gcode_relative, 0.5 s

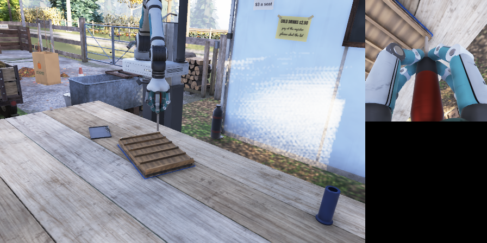R 364 424 916, -2 0 -100, -87 50 1, 20, tips 0 -19 146, 18 -6 146, 11 14 145, -10 14 145, -17 -6 146. Base. Camera 1209 1268 1293, -73 -59 -34, -65 76 5

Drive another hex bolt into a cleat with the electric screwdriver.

G91 G1 X-0.8 Y-0.2 Z-1.0 A0.0 B0.0 C0.0 S5.3
